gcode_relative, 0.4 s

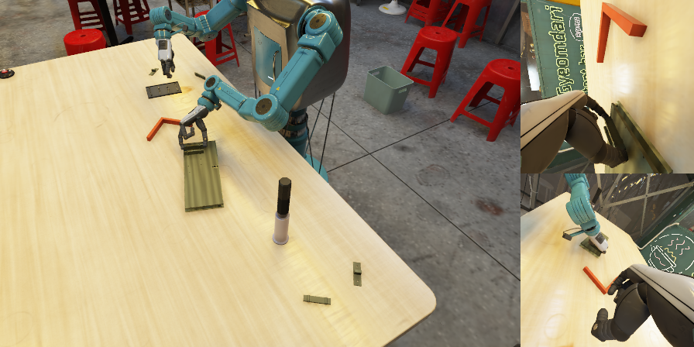R 471 -199 133, -4 6 -100, 49 87 3, 18, tips 17 24 107, 17 70 108, 6 44 74. L 522 131 33, 24 68 -70, -94 34 0, 43, tips 15 -7 125, 15 -86 126, 6 -45 63. Base. Camera 780 1070 833, -35 -61 -71, -87 49 1

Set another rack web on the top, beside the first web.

T2 G91 G1 X0.0 Y0.0 Z0.0 A0.0 B0.0 C0.0 S46.2
T2 M100 (thumb) -0.4 10.8 0.0
T2 M100 (index) -0.4 -10.9 -0.1
